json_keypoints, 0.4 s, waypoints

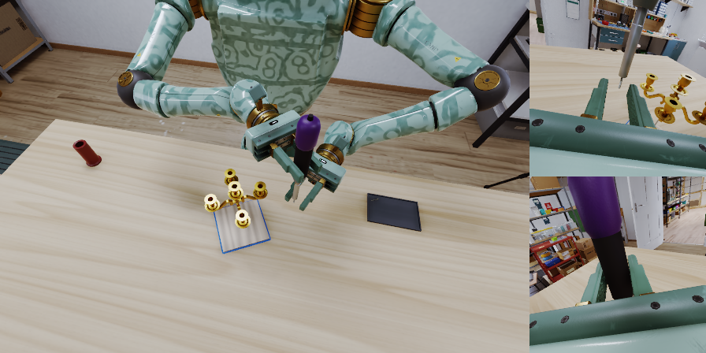R 552 147 328, 72 70 0, 70 -72 0, 29. L 534 142 189, 90 -42 -10, -42 -91 0, 28. Base. Camera 827 130 690, -56 -12 -82, -21 98 0
{"right": {"points": [465.4, 63.7, 328.6, 534.4, 165.0, 328.2, 568.7, 129.7, 328.3]}, "left": {"points": [425.6, 192.6, 200.9, 523.5, 120.2, 188.6, 544.0, 163.9, 188.6]}, "base": [0.0, 0.0, 0.000]}

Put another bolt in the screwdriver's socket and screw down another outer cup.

{"right": {"points": [450.6, 13.9, 353.7, 529.3, 105.1, 353.4, 544.2, 89.7, 353.5]}, "left": {"points": [423.3, 192.5, 205.6, 521.3, 120.1, 193.3, 541.7, 163.9, 193.4]}, "base": [0.0, 0.1, 0.000]}
